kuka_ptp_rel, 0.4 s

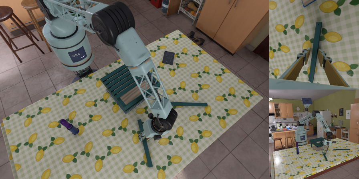R joints -9 68 73 -18 48 45, 937 63 33, -10 -25 -96, 38 89 -27, 37. Torso joints 232. Base. Camera 1074 -116 1050, -40 29 -87, 58 82 0

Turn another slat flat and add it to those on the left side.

PTP_REL {A1 4.09, A2 -2.98, A3 7.59, A4 14.62, A5 -12.94, A6 -14.66}
GRIP(41.9)
